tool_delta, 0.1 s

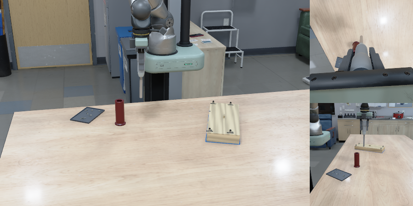R -55 494 1541, -1 100 1, 7 1 -100, 35. Base. Camera 771, 0 39 92, 100 0 0

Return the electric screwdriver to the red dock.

R459482498500502516490
